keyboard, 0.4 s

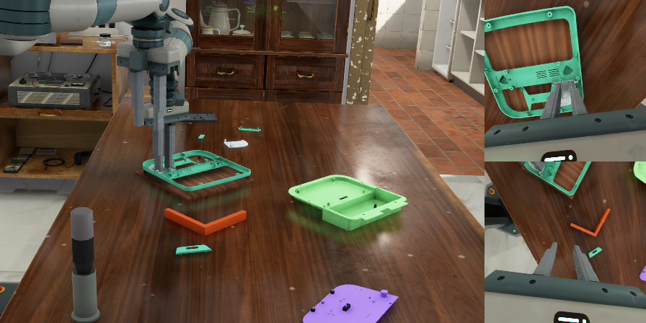R -183 423 1428, 0 100 1, 88 0 -48, 40. L -179 618 1704, 1 100 -1, -76 0 -65, 20. Base. Camera 654, 1 33 94, 100 -4 0

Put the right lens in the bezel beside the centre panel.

L> d1 r15 s1
